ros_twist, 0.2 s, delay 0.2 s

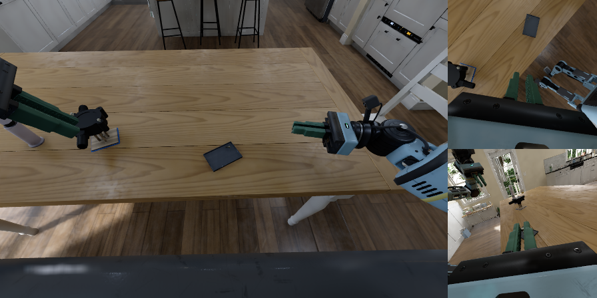R 508 -204 924, 24 97 -6, 97 -25 -7, 8. L 403 253 1050, 21 -37 -91, -87 -50 0, 15. Base. Head -1 54. Camera 203 -2 1253, 59 -1 -81, -2 -100 0

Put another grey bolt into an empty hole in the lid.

right_twist: {linear: {x: 0.000, y: 0.000, z: 0.000}, angular: {x: 0.00, y: 0.00, z: -0.02}}
right_gripper: {position: 0.000}
left_twist: {linear: {x: 0.000, y: 0.000, z: 0.000}, angular: {x: 0.00, y: 0.00, z: 0.00}}
left_gripper: {position: 0.015}
cmd_vel: {linear: {x: 0.004, y: 0.043}, angular: {z: 0.00}}
head: {pan: 0.00, tilt: 0.00}
